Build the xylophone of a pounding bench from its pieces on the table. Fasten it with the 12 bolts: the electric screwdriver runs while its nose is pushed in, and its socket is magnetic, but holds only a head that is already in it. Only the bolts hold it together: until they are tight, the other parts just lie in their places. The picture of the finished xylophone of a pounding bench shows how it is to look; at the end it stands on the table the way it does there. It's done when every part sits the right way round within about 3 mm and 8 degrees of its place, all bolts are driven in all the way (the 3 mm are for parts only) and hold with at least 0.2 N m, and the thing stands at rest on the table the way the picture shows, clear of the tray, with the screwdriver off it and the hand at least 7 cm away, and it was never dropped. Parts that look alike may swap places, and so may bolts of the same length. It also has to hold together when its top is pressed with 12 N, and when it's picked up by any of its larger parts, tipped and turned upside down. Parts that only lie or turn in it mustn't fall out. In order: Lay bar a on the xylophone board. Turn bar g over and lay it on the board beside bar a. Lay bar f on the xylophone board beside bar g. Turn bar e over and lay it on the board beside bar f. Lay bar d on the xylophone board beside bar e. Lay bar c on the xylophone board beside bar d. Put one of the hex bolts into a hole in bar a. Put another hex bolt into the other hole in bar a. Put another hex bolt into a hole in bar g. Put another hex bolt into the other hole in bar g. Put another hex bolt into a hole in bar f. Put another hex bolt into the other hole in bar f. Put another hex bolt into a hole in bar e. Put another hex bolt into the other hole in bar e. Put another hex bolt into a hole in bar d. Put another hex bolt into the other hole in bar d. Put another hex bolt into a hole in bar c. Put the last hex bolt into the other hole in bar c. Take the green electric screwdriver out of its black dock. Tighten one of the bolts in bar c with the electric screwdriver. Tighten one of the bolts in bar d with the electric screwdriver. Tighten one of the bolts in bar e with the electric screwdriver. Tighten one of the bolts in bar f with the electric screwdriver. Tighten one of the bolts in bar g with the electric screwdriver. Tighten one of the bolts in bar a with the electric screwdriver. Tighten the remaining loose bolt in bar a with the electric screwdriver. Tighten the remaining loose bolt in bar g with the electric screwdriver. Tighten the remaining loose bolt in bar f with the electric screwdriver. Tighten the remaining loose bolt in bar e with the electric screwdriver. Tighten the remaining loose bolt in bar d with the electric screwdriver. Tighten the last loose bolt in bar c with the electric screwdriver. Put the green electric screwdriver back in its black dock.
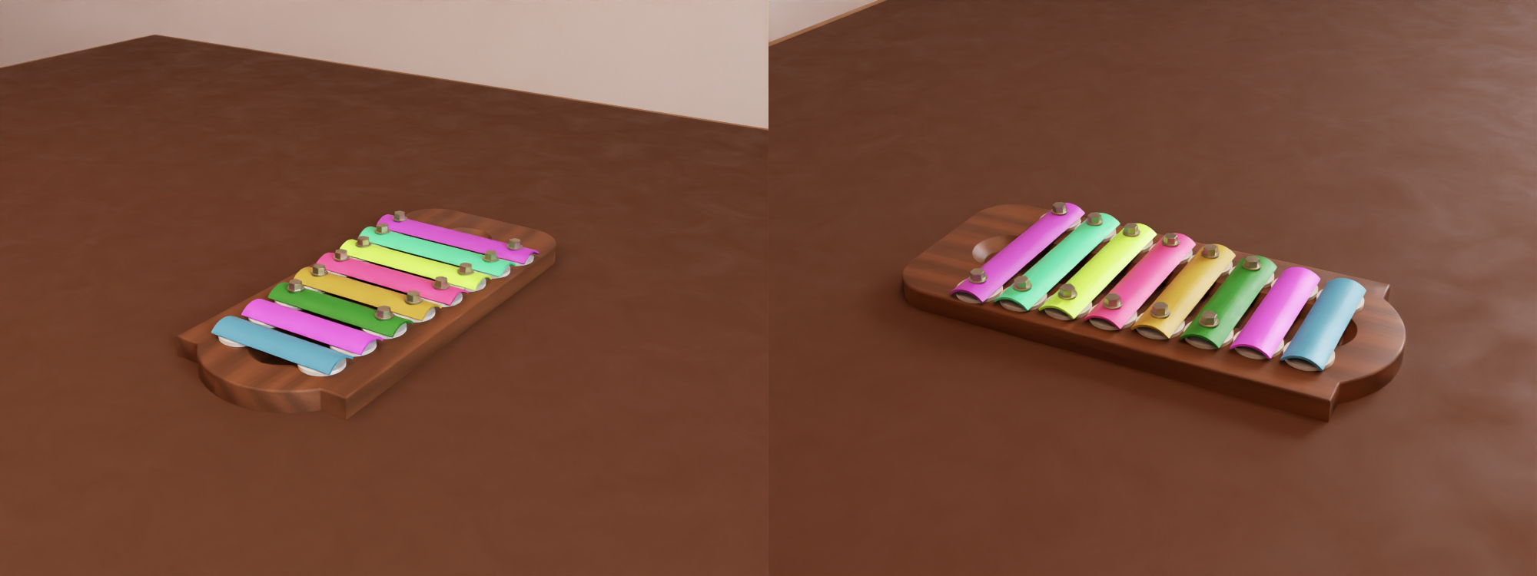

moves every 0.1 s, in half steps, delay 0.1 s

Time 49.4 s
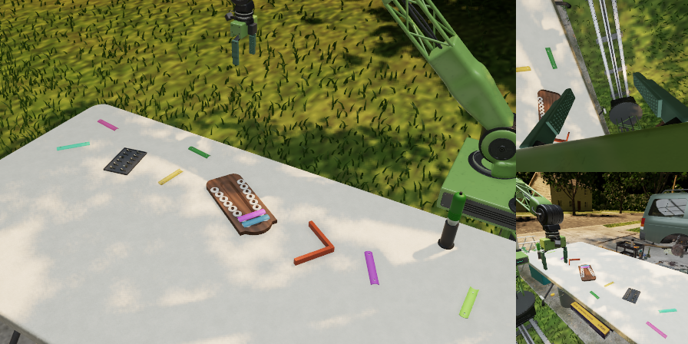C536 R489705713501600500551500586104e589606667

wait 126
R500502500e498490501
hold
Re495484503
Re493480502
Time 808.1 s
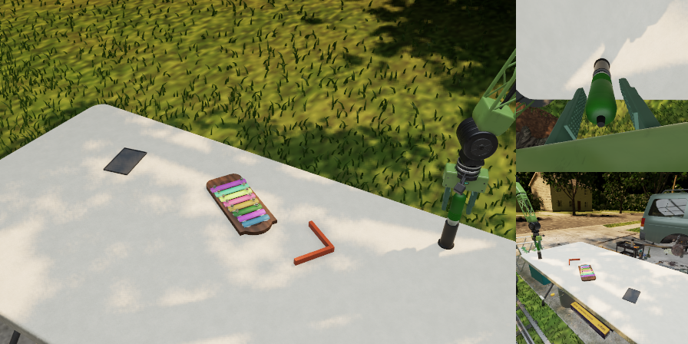C536 R642750547500600501404500527056e691580544

R500512500
R499508502
hold
hold
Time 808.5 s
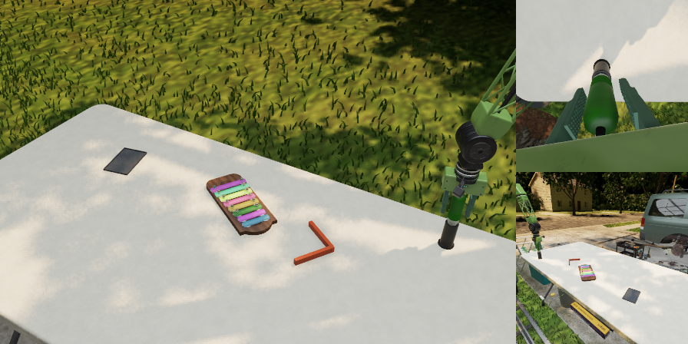C536 R642751547500600501404499527056e690581544

hold
hold
hold
R500500500500500500464
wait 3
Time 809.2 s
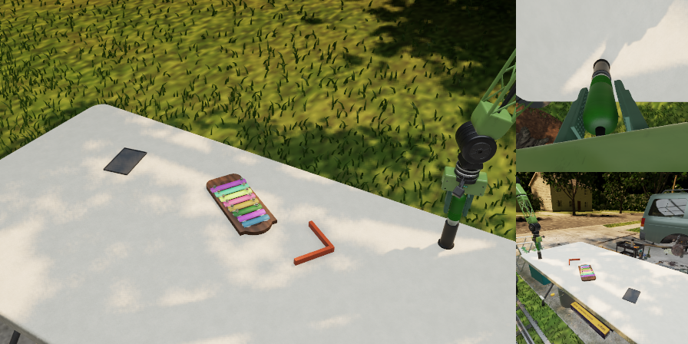C536 R642751547500600501404500527036e690581544

hold
hold
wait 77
R498490499
R498472499
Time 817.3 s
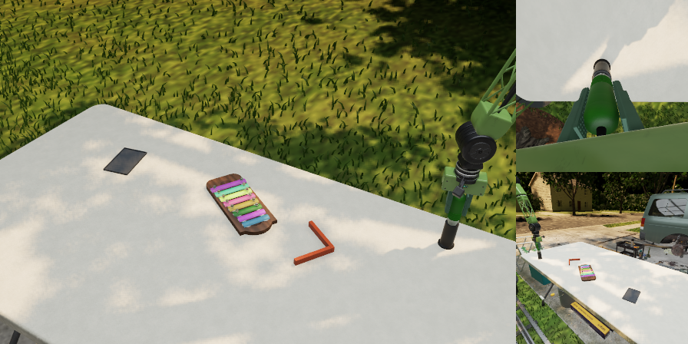C536 R642751547500600501404500527036e690581544

R500446500
R500424500
R500412500500502500500
R501408498500504500500
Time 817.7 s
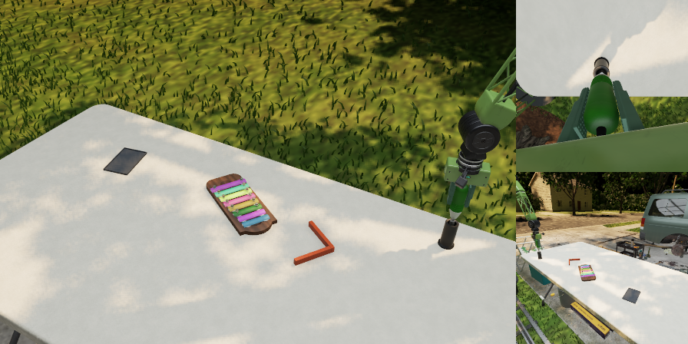C536 R641738547499600501404499527036e698570543

R486428515500508500500
R458464540500514500500
R437496562500518500500
R429506570500518500500
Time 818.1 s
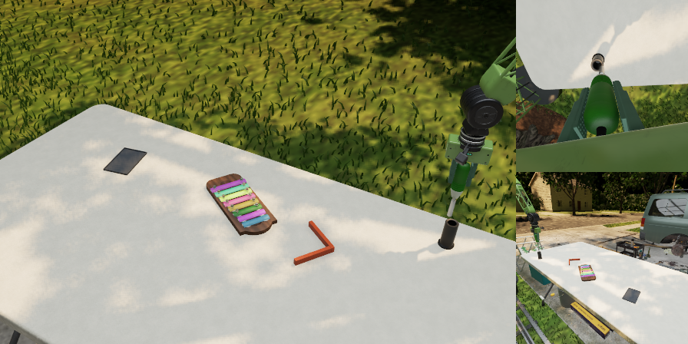C536 R636726553500600501406499535036e700567548

R427506569500518500500
R425508568502516501500
R427510569502516501500
R433510569499518502500
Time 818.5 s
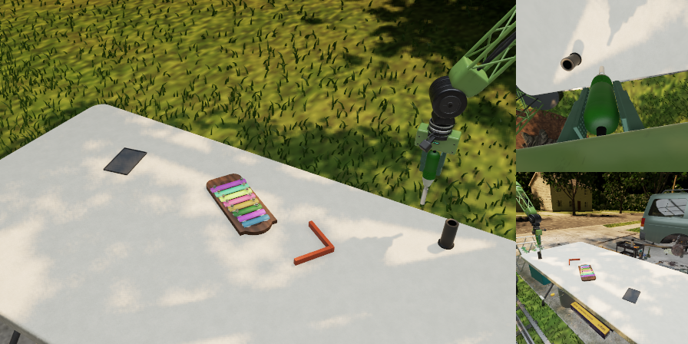C536 R619728569501600501412500547036e694577557

R435512569499518502500
R435512571501518502500
R433512571502516501500
R432508573500516500500
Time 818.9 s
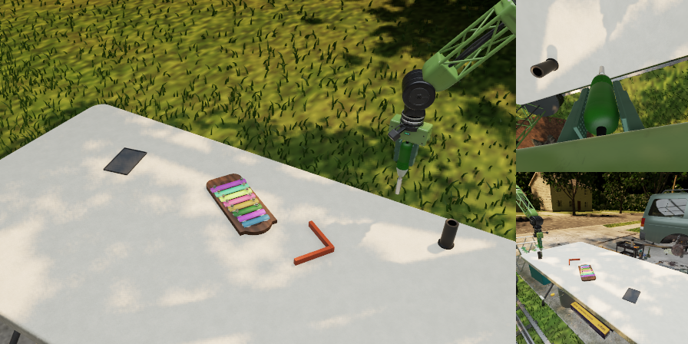C536 R605731585500600501419499559036e688590567

R438506566499516502500
R450504555499514502500
R462502541501510502500
R469502531502506501500
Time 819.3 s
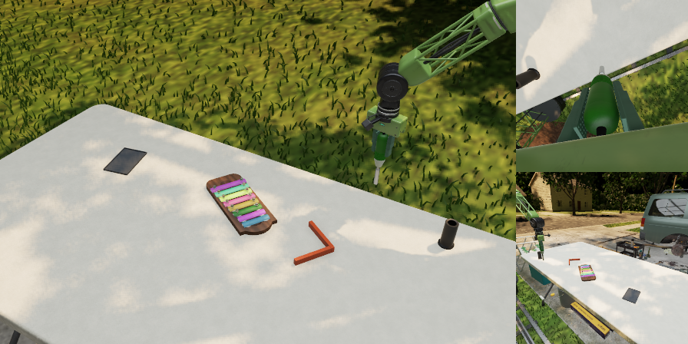C536 R593732598500600501426500568036e683601574

R483502518500504500500
hold
R500498500
hold
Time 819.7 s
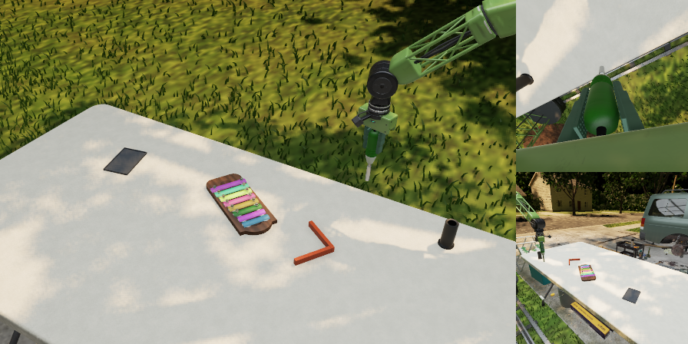C536 R589733602500600501428499569036e682604576

hold
B501500500
B506499501
R500498500 B514497503
